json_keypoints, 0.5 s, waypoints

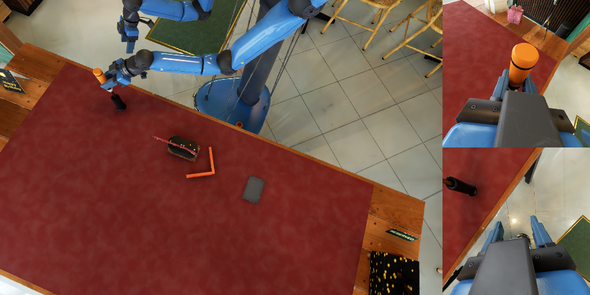R 506 -312 179, 36 -8 -93, -21 -98 0, 60. L 685 -166 224, 73 -42 -54, -50 -87 1, 32. Base. Camera 715 544 1154, -24 -20 -95, -78 62 7
{"right": {"points": [462.6, -302.2, 290.1, 514.5, -272.7, 178.6, 497.9, -350.7, 178.8]}, "left": {"points": [597.7, -114.8, 288.6, 672.4, -187.9, 224.3, 698.1, -143.1, 224.0]}, "base": [0.0, 0.0, 0.000]}

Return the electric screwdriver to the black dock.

{"right": {"points": [462.5, -302.3, 290.1, 514.4, -272.8, 178.7, 497.9, -350.8, 178.8]}, "left": {"points": [596.6, -114.5, 238.6, 679.3, -174.0, 174.3, 689.2, -156.6, 174.2]}, "base": [0.0, 0.1, 0.000]}
